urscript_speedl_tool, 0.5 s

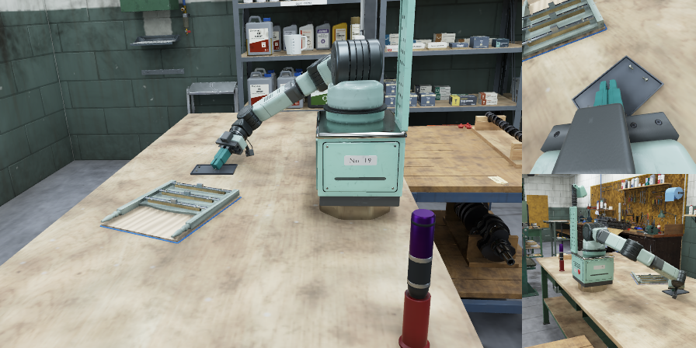R -177 501 1545, -53 56 -63, -77 0 64, 5. Camera 1284, -2 33 94, 100 5 0

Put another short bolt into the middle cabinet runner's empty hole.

speedl(in_tool([0.000, 0.000, 0.000, 0.00, 0.00, 0.00]), a=5)
rq_move(249)
